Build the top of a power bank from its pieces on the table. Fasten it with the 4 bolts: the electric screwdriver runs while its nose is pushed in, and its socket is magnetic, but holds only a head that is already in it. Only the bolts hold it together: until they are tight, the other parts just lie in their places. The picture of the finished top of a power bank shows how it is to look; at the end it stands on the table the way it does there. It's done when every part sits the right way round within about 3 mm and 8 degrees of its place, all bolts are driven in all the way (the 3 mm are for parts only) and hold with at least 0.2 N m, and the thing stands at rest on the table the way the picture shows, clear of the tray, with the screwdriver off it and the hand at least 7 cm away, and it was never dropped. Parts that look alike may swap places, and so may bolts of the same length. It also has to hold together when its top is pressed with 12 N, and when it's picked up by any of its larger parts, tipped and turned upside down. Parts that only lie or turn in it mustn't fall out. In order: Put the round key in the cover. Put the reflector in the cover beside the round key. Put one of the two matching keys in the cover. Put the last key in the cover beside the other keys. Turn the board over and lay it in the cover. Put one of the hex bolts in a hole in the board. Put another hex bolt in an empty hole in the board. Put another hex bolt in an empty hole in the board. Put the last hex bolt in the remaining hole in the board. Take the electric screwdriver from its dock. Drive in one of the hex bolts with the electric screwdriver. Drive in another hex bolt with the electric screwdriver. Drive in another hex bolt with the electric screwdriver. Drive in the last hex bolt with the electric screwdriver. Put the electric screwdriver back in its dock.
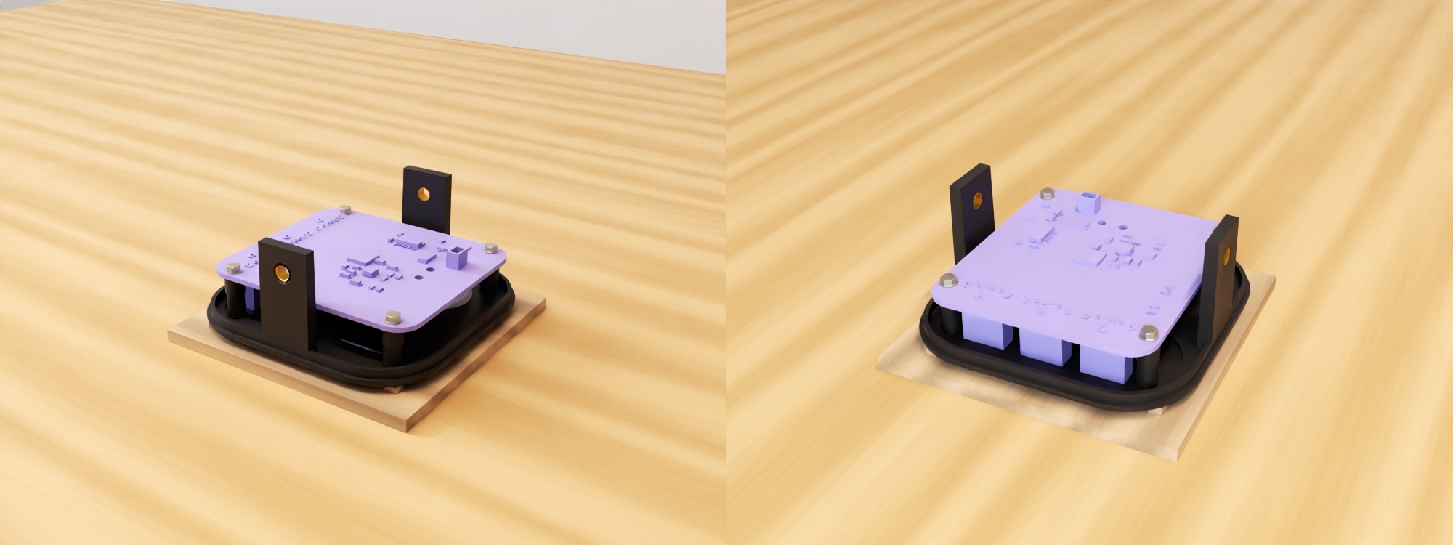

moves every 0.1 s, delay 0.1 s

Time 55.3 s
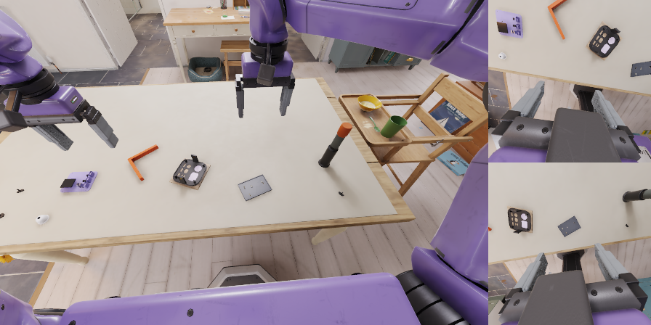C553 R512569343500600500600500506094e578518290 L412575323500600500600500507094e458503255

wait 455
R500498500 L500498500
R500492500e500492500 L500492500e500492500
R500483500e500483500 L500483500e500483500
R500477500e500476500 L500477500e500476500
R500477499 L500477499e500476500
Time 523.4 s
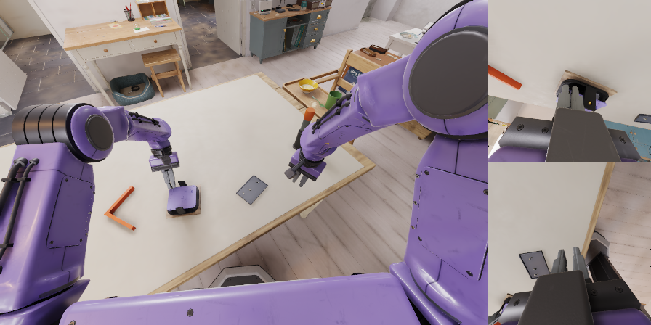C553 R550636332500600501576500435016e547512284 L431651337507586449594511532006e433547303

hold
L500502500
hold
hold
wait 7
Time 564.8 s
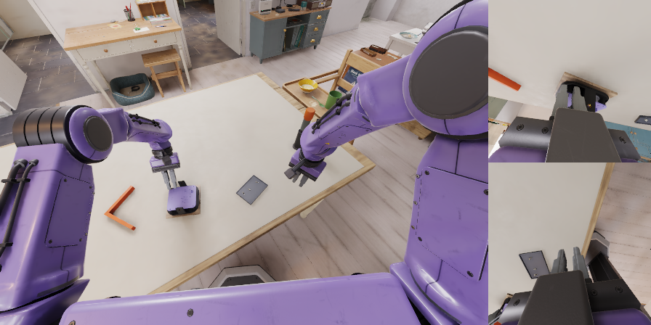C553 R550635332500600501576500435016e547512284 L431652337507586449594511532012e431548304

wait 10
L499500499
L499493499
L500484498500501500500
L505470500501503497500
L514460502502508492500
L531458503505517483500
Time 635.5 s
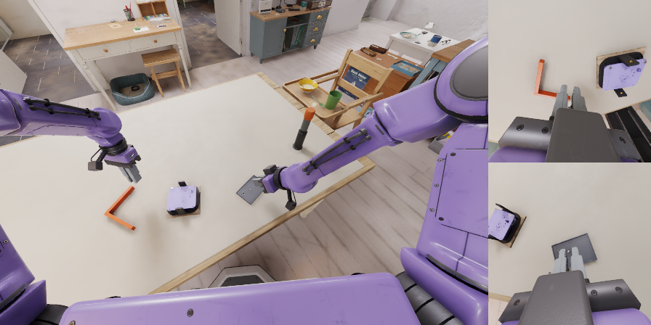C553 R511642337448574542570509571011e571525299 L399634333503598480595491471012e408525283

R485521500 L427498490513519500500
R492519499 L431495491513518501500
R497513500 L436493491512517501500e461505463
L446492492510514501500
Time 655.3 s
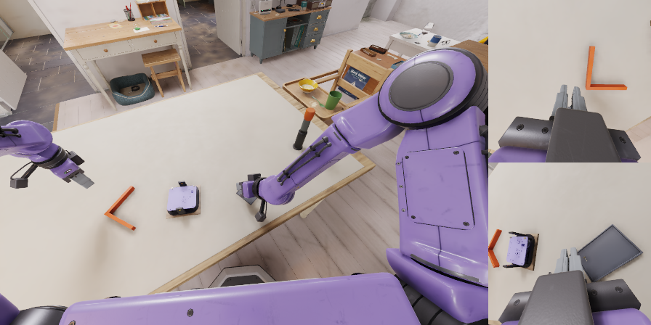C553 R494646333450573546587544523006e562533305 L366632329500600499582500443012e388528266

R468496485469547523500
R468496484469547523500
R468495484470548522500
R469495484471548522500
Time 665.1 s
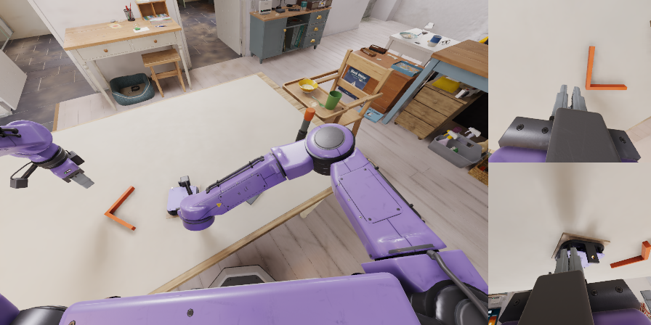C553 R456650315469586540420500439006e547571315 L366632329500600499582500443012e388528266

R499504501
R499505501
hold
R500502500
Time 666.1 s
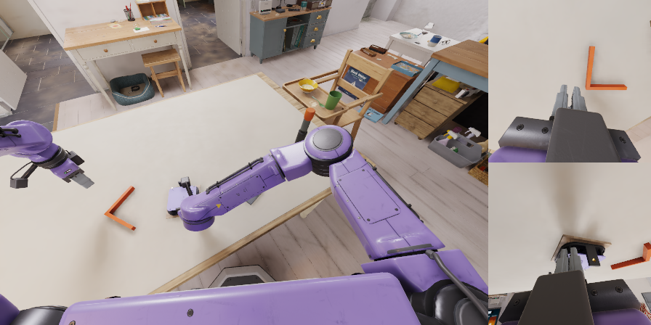C553 R455652316469586540420500439006e547572314 L366632329500600499582500443012e388528266

hold
hold
R500501500
hold
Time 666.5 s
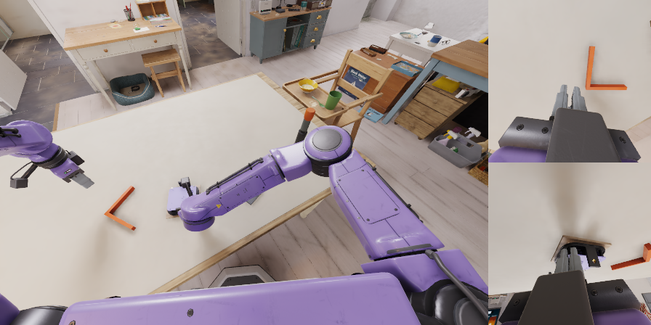C553 R455652316469586540420500439006e547572314 L366632329500600499582500443012e388528266

hold
R500501500
hold
hold
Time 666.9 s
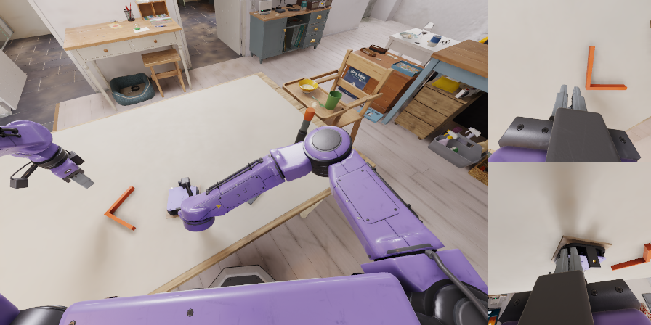C553 R455652316469586540420500439006e547572314 L366632329500600499582500443012e388528266

hold
hold
hold
Re502505500
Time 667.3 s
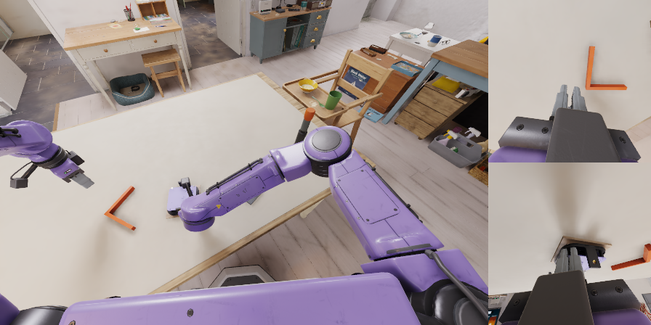C553 R455652316469586540420500439006e547573314 L366632329500600499582500443012e388528266

hold
hold
hold
hold
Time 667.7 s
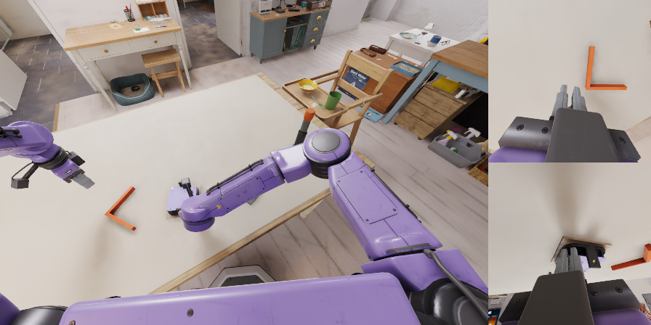C553 R455653316470586540420500439006e547574314 L366632329500600499582500443012e388528266

hold
hold
hold
hold
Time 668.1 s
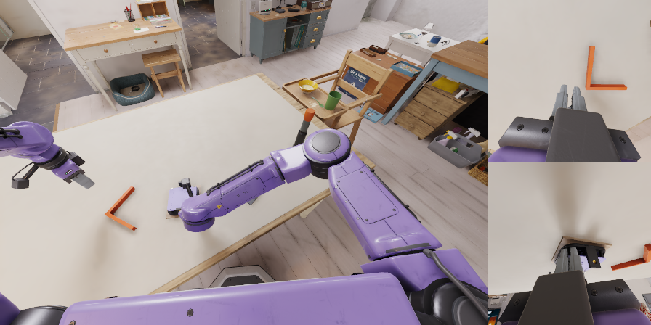C553 R455653316470586540420500439006e547575314 L366633329500600499582500443012e388528266

hold
hold
hold
hold
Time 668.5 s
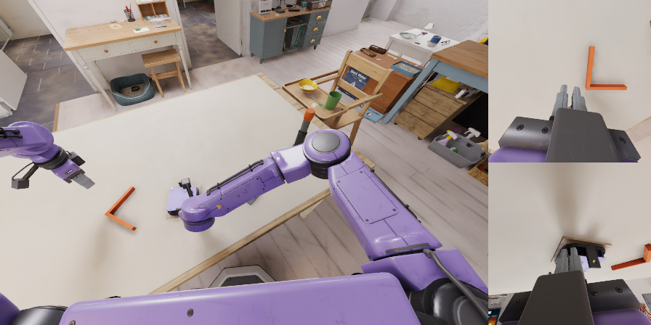C553 R455653316469586540420500439006e547575314 L366633329500600499582500443012e388528266

hold
hold
hold
hold
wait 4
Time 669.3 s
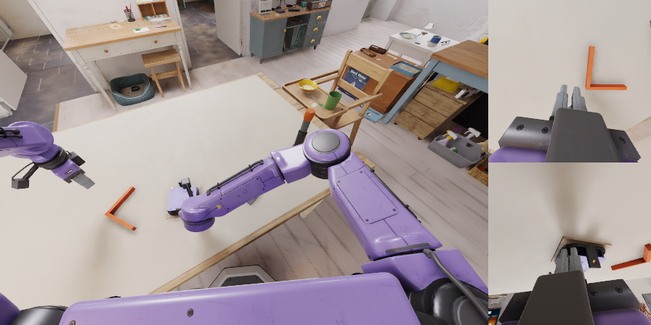C553 R455653316469586540420500439006e547575314 L366633329500600499582500443012e388528266

hold
hold
hold
hold
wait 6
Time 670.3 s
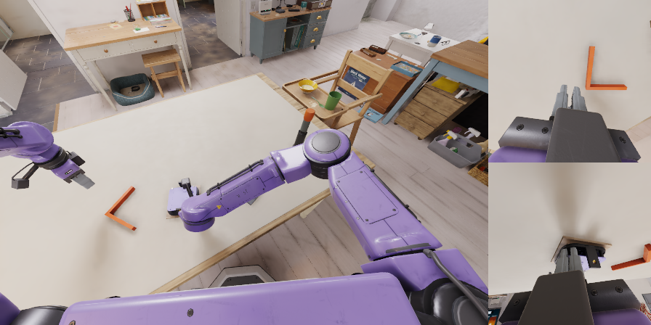C553 R455653316469586540420500439006e547575314 L366633329500600499582500443012e388528266

hold
hold
hold
hold
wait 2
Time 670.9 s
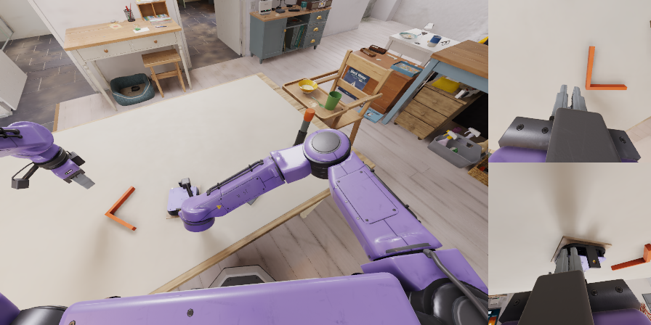C553 R455653316469586540420500439006e547575314 L366633329500600499582500443012e388528266

hold
hold
hold
hold
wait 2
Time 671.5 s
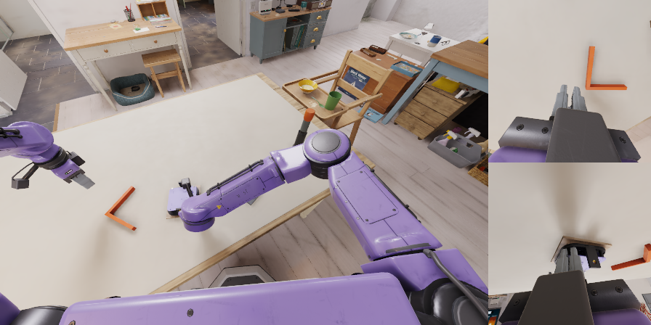C553 R455653316469586540420500439006e547575314 L366633329500600499582500443012e388528266

hold
hold
hold
hold
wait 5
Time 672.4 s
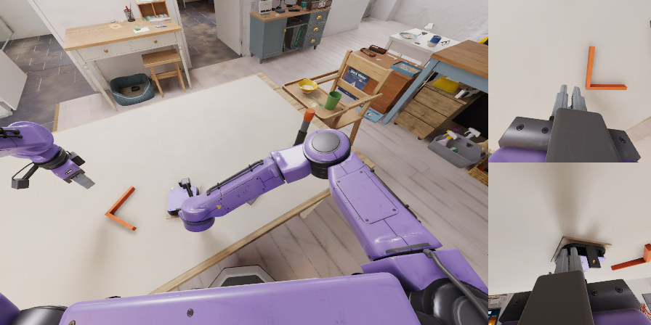C553 R455653316469586540420500439006e547575314 L366633329500600499582500443012e388528266

hold
hold
hold
hold
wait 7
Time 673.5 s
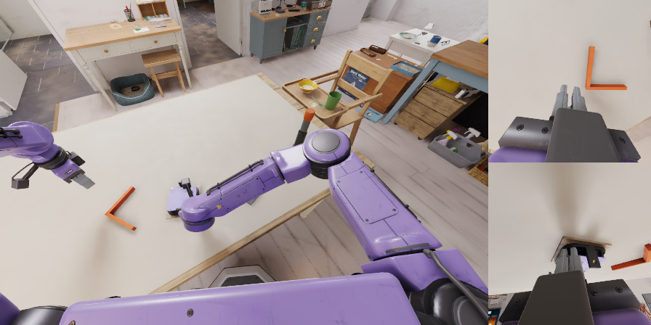C553 R455653316469586540420500439006e547575314 L366633329500600499582500443012e388528266

hold
hold
hold
hold
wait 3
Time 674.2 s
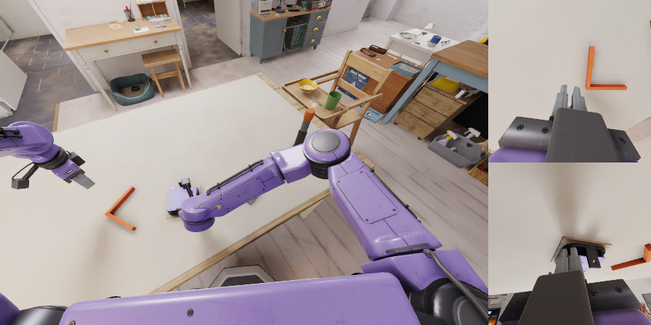C553 R455653316469586540420500439006e547575314 L366633329500600499582500443012e388528266

hold
R501500500500500500514
R501500500500500500506
hold
hold
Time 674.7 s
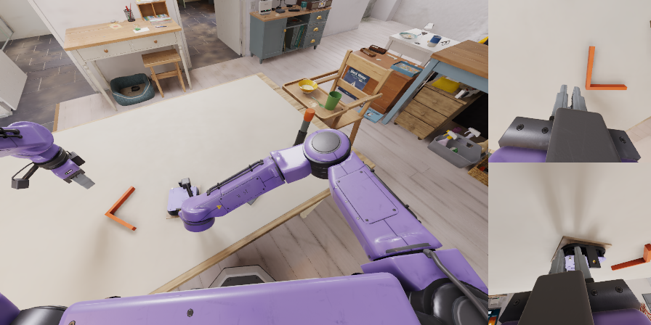C553 R456653316469586540420500439012e548575314 L366633329500600499582500443012e388528266

hold
hold
hold
hold
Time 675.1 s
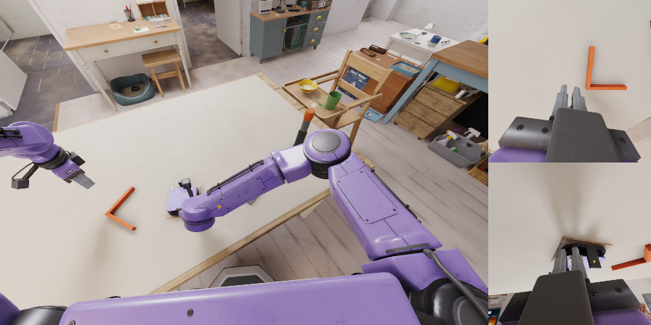C553 R456653316469586540420500439012e548575314 L366633329500600499582500443012e388528266

hold
hold
hold
hold
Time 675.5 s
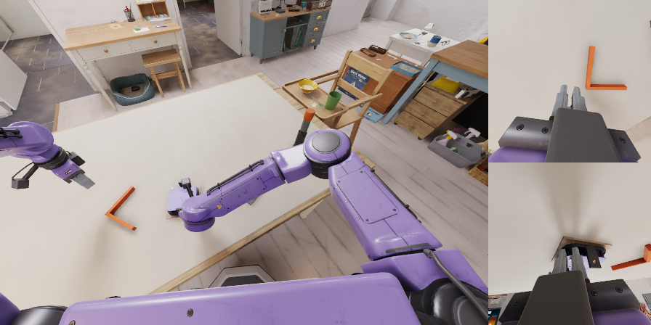C553 R456653316470586540420500439012e548575314 L366633329500600499582500443012e388528266

hold
hold
hold
hold
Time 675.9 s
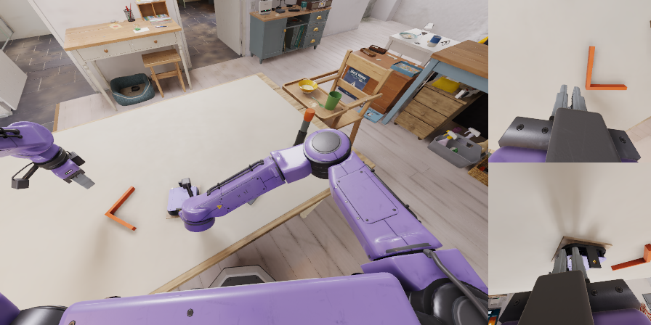C553 R456653316470586540420500439012e548575314 L366633329500600499582500443012e388528266

hold
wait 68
R500499500
R500492500
R500483500
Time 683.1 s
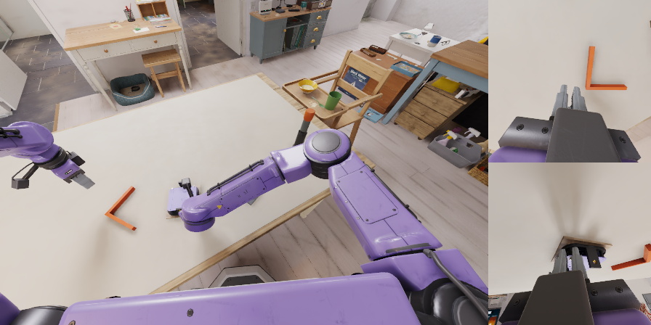C553 R456653316470586540420500439012e548574314 L366633329500600499582500443012e388528266

R500470500
R501460500
R501459500
R502465500
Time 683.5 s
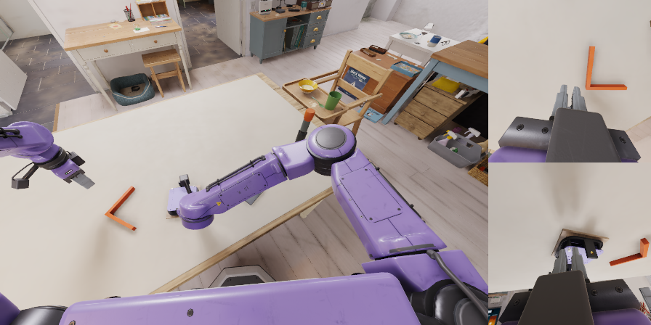C553 R456647316469586540420500439012e549571315 L366633329500600499582500443012e388528266

R501476499
hold
hold
hold
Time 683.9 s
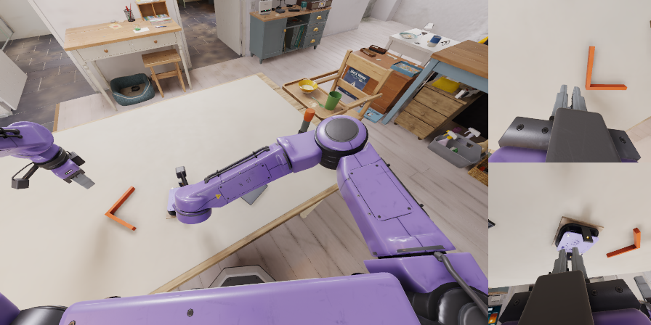C553 R456638316469586540421500439012e550566315 L366633329500600499582500443012e388528266

hold
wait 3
B500500501
R499500499 L498500497 B500500509
R493500496500498500500 L492500489500498500500 B500500523
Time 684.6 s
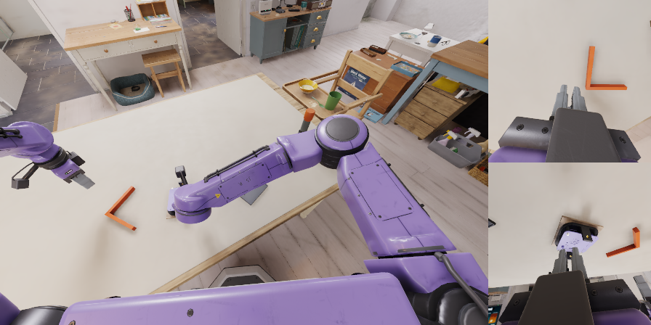C553 R456637315469586540420500439012e550565315 L366633329500600499582500443012e388528266

R485500492500496500500 L482500476500495500500 B500500541
R475500486500493500500 L473500463500492500500 B500500556
R471500483500491500500 L468500455500491500500 B500500568
R471499482500491500500 L470500455500491500500 B500500575
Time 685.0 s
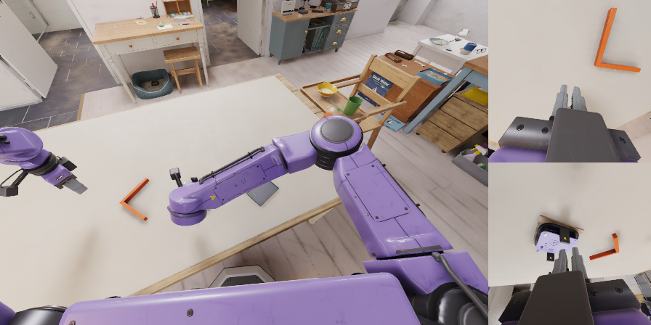C553 R452637313468586539423500436012e550566313 L361632323500600499585500447012e388527265

R477499485500492500500 L477500462500493500500 B500500577
R485499489 L485500474500495500500 B500500573
R494499496 L494499488 B500500565
R503500502500501501500 L503499504500501500500 B500500554
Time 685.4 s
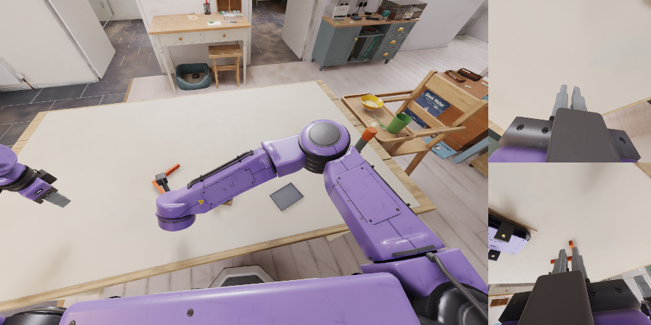C553 R445637309465587536428500430012e544567312 L355633312500600500588500453012e386526258

R512500508500504501500 L512499519499504500500 B500500539
R521500513500506501500 L521499533499506500500 B500500522
R528500517500508500500 L529499543500508500500
R530500517500509500500 L533500545500509500500
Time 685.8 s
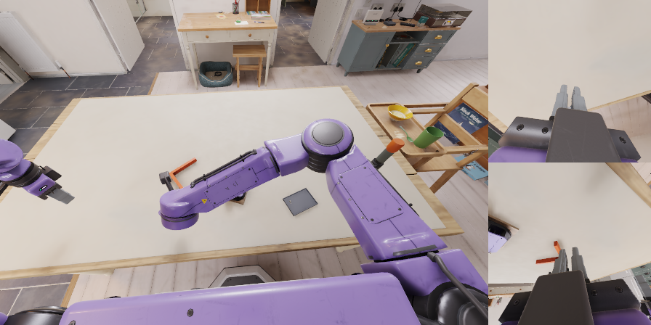C553 R449637312466586538425500434012e545567314 L359633319500600499586499450012e386527259

R526500515500508500500 L530500539500508500500
R518500510500506500500 L521500527500506500500
R510500505 L512500516
hold
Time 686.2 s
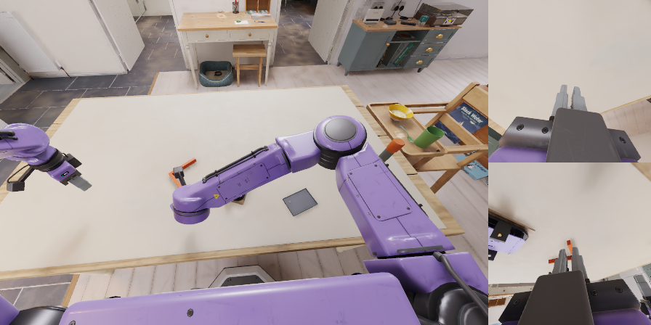C553 R455637315469586540421500439012e550566315 L366633328500600499583499444012e388528266

hold
hold
hold
hold
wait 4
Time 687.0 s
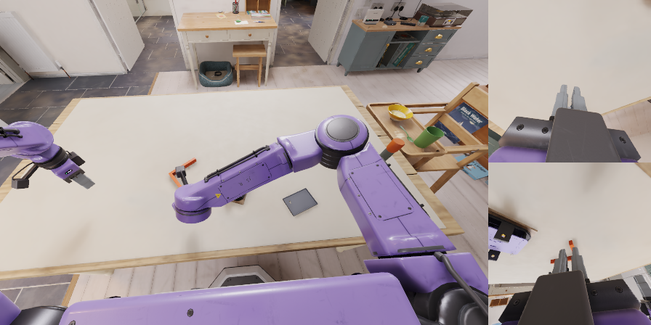C553 R456637315469586540420500440012e550566315 L366633329500600499582499443012e389528266

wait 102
R501500500
R508501501497500499500
R517502502493501498500
R531504503488502496500
R543506504482503494500
R555506506478504491500
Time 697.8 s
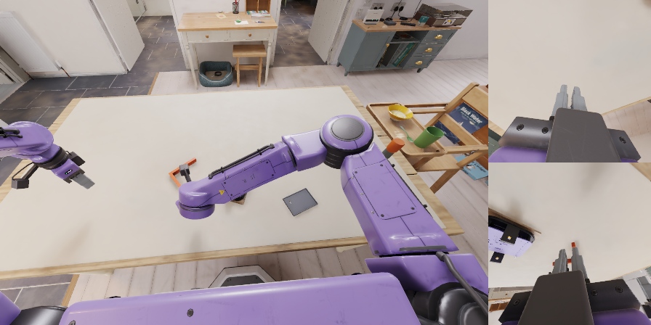C553 R460638316471589536420498440012e554566315 L366633329500600499582499443012e389528266

R564505507474504490500
R569504508472505488500
R572503507471505488500
R573503505471505487500
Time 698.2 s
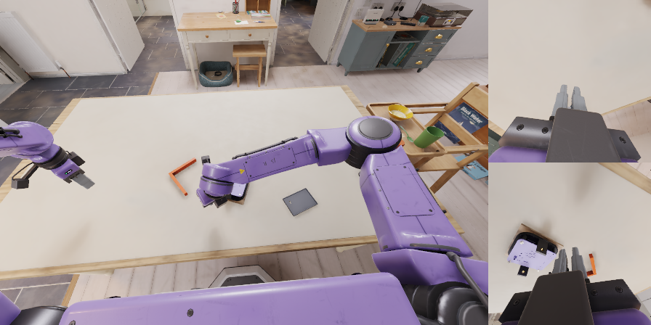C553 R479640318482598512416491446012e573567315 L366633329500600499582499443012e388528266

R574504504472505486500
R574505504472505485500
R574505504472506484500
R574504505472506484500
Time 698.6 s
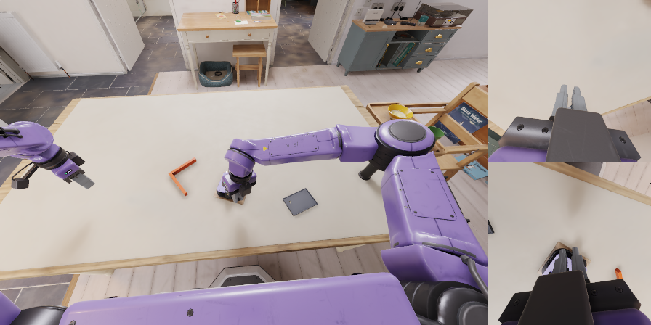C553 R498641319494599488413488452012e582567313 L366633329500600499582499443012e388528266

R574502505472505483500
R573502506473505483500
R571502507473504482500
R570501507475504482500
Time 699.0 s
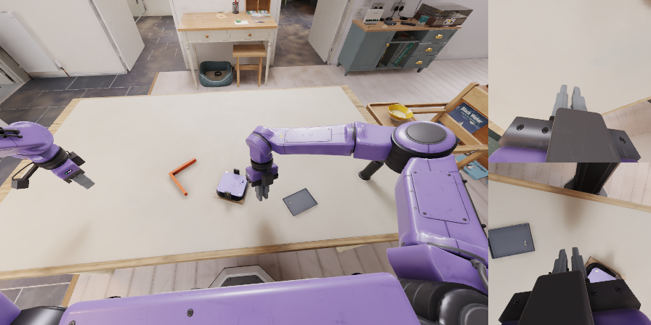C553 R520643320508592460409490460012e589566310 L366633329500600499582499443012e388528266

R567500506476504482500
R557505505480503485500
R544511505485502488500
R528518503490501492500
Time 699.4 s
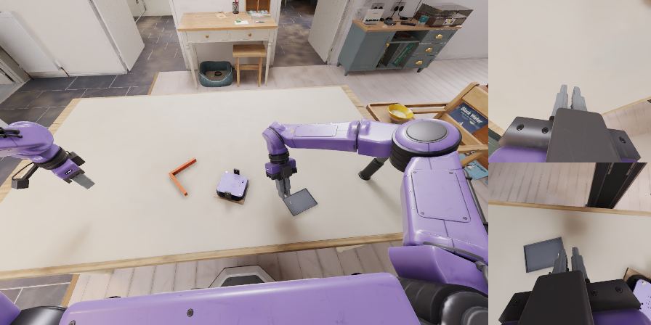C553 R542644322521575437406498466012e589564310 L366633329500600499582499443012e388528266

R515520502
R506515500
R503509500
hold
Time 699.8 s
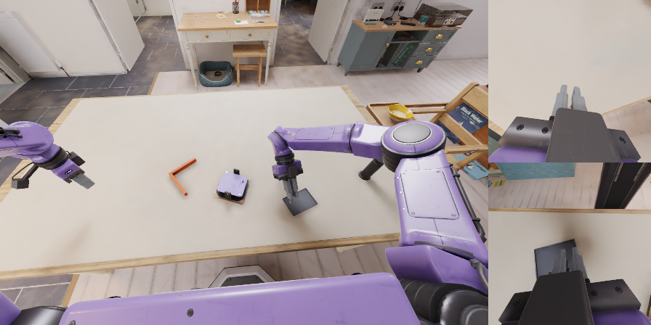C553 R547648323524569432406500467012e587567311 L366633329500600499582499443012e389528266

hold
R500500500
hold
hold
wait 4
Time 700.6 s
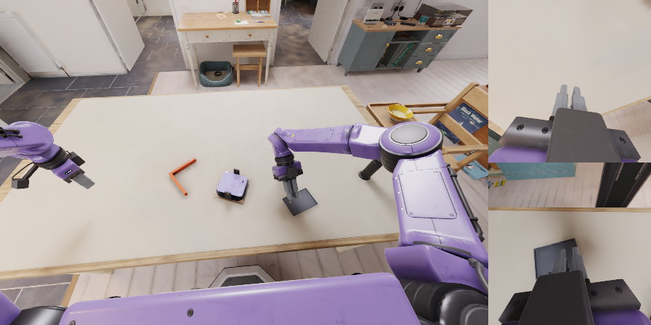C553 R547649323524569432406500467012e587567311 L366633329500600499582499443012e389528266

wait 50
R500502500
R500504499
R500506499500501500500
R500507499
R500508499
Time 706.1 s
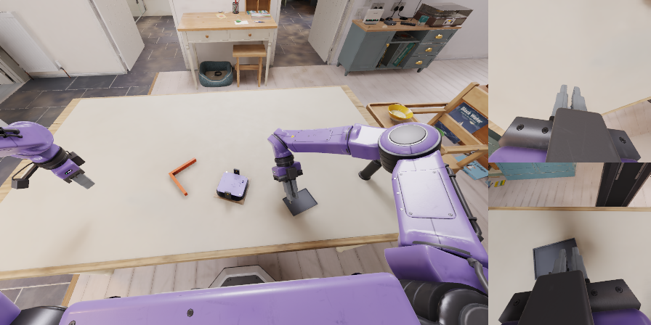C553 R547651323524569432405501467012e586568311 L366633329500600499582499443012e389528266

R500508498500501500500
R500508498
R499508499501501500500
R500508500
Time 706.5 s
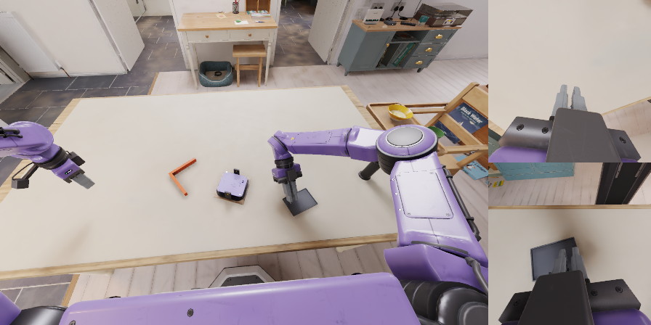C553 R547653322523569432405501468012e586569311 L366633329500600499582499443012e389528266

R500508500500501500500
R501508499500501500500
R501508500
R501508500
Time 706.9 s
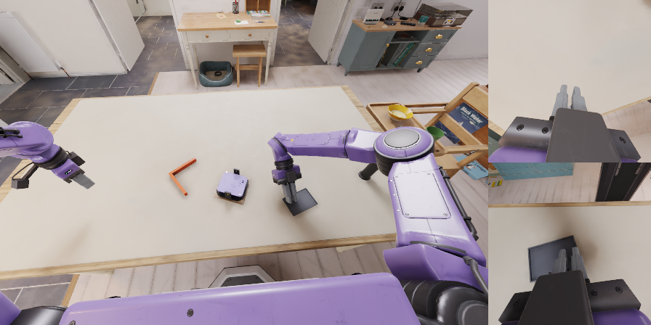C553 R547655322523569432405501469012e586571312 L366633329500600499582499443012e389528266

R501507501
R501506501
R501505500
R500504500
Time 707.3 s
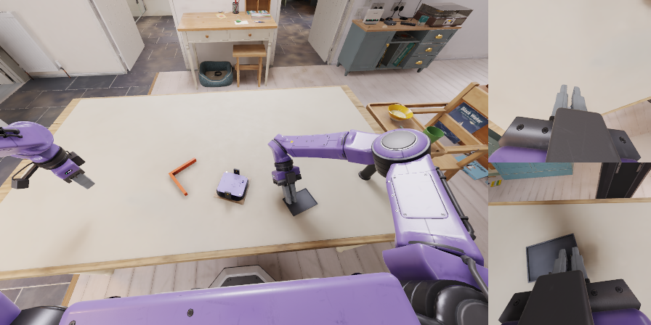C553 R547658322523570432405501469012e586572312 L366633329500600499582499443012e389528266

R500504499
R500504500
hold
R500500500
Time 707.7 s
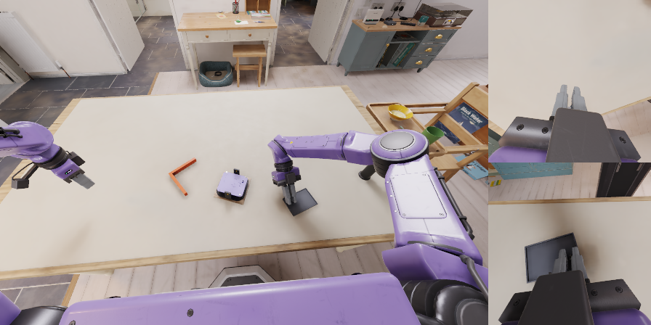C553 R547658323523570432405501469012e585573312 L366633329500600499582499443012e389528266

hold
hold
hold
hold
